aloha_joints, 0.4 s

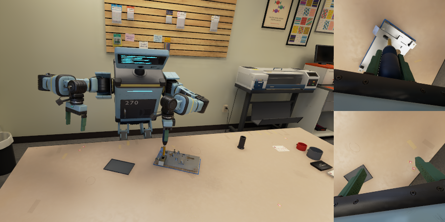R joints 145 71 -102 117 92 -97 90, 454 -382 232, 12 -12 -98, -71 -70 0, 110. L joints 111 24 -73 92 -97 104 146, 534 101 170, 0 -1 -100, -99 16 -1, 34. Torso joints 372. Base. Camera 1467 -184 731, -89 27 -38, 26 96 7
[1.946, 0.423, -1.268, 1.604, -1.691, 1.809, 2.552, 0.31, 2.529, 1.237, -1.786, 2.051, 1.614, -1.685, 1.579, 1.00, 0.372, 0.000, 0.000, 0.000]

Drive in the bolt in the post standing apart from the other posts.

[1.946, 0.424, -1.266, 1.604, -1.687, 1.809, 2.552, 0.00, 2.529, 1.238, -1.786, 2.051, 1.614, -1.685, 1.579, 1.00, 0.372, 0.000, 0.000, 0.000]
